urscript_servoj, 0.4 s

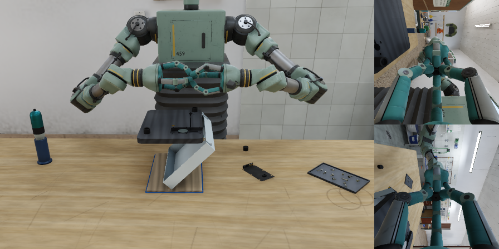R joints 33 36 -33 121 -83 54 150, 401 0 275, 0 100 0, 51 0 86, 15, tips 0 -17 145, 12 8 144, -13 7 145. L joints 39 45 -44 121 -67 45 -38, 402 17 275, 0 -100 1, 50 0 86, 13, tips 0 14 144, 13 -8 144, -13 -7 144. Torso joints 330. Base. Camera 1417 38 515, -93 -4 -37, -4 100 -1
servoj([0.5741, 0.6335, -0.5828, 2.1205, -1.4438, 0.9470, 2.6200]) # right
rq_move(228) # right
set_thumb([0.000, -0.017, 0.145]) # right
set_index([0.012, 0.008, 0.144]) # right
set_middle([-0.013, 0.007, 0.145]) # right
servoj([0.6797, 0.7792, -0.7696, 2.1043, -1.1657, 0.7856, -0.6713]) # left
rq_move(231) # left
set_thumb([0.000, 0.014, 0.144]) # left
set_index([0.013, -0.008, 0.144]) # left
set_middle([-0.013, -0.007, 0.144]) # left
set_torso([0.330])
set_base([0.000, 0.000, 0.0000])

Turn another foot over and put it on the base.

servoj([0.5685, 0.6422, -0.5738, 2.1186, -1.4305, 0.9550, 2.6052]) # right
rq_move(214) # right
set_thumb([0.000, -0.020, 0.145]) # right
set_index([0.016, 0.009, 0.144]) # right
set_middle([-0.017, 0.010, 0.145]) # right
servoj([0.6788, 0.7810, -0.7666, 2.1016, -1.1624, 0.7897, -0.6762]) # left
rq_move(255) # left
set_thumb([0.000, 0.010, 0.142]) # left
set_index([0.004, -0.004, 0.140]) # left
set_middle([-0.003, -0.003, 0.139]) # left
